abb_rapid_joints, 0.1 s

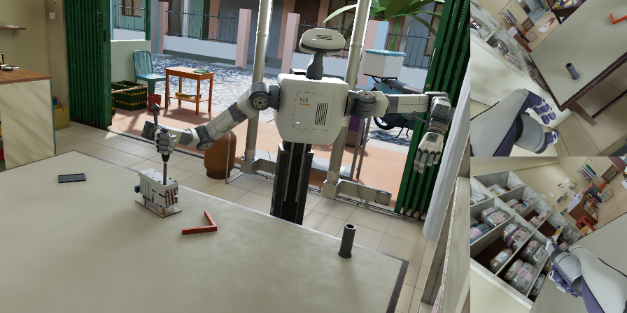R joints -21 41 54 93 128 -67 17, 400 -518 319, 39 92 1, 92 -39 6, 0, tips 56 99 78, 22 38 71, 5 34 67, -11 35 71, -29 45 76. L joints 67 101 -63 126 103 -55 -11, 401 370 283, 0 0 -100, -82 57 0, 16, tips 15 -31 124, 23 -62 125, 6 -62 125, -10 -40 66, -21 -39 60. Torso joints 700. Base. Camera 1807 -383 778, -94 4 -34, 1 100 9
T_ROB_R: MoveAbsJ [-21.2,41.2,53.9,93.0,128.4,-67.5,16.9], vmax, fine, tool0;
T_ROB_R: g_MoveTo 0.0;
T_ROB_R: Set_thumb [56.4,99.4,78.1];
T_ROB_R: Set_index [21.6,38.1,71.2];
T_ROB_R: Set_middle [4.9,33.6,67.2];
T_ROB_R: Set_ring [-11.3,35.4,71.1];
T_ROB_R: Set_little [-28.6,44.7,76.4];
T_ROB_L: MoveAbsJ [67.3,101.2,-62.6,125.9,103.2,-55.2,-11.3], vmax, fine, tool0;
T_ROB_L: g_MoveTo 16.0;
T_ROB_L: Set_thumb [15.4,-31.1,124.4];
T_ROB_L: Set_index [23.4,-61.9,125.2];
T_ROB_L: Set_middle [6.4,-62.2,125.4];
T_ROB_L: Set_ring [-9.9,-40.1,66.0];
T_ROB_L: Set_little [-21.0,-39.5,59.9];
Set_torso [699.9];
Set_base [0.0,0.0,0.0];

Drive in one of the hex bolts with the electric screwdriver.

T_ROB_R: MoveAbsJ [-21.0,40.9,53.5,92.4,128.4,-67.7,16.6], vmax, fine, tool0;
T_ROB_R: Set_thumb [63.5,96.4,79.1];
T_ROB_R: Set_index [21.6,39.1,67.2];
T_ROB_R: Set_middle [4.8,36.0,62.7];
T_ROB_R: Set_ring [-11.4,35.8,67.6];
T_ROB_R: Set_little [-28.7,43.9,75.3];
T_ROB_L: MoveAbsJ [67.3,101.1,-62.4,126.0,103.0,-55.4,-11.0], vmax, fine, tool0;
T_ROB_L: g_MoveTo 16.2;
T_ROB_L: Set_thumb [15.2,-30.5,124.3];
T_ROB_L: Set_index [23.4,-61.8,125.2];
T_ROB_L: Set_middle [6.4,-61.9,125.4];
T_ROB_L: Set_ring [-9.9,-40.2,66.2];
T_ROB_L: Set_little [-21.0,-39.5,60.0];
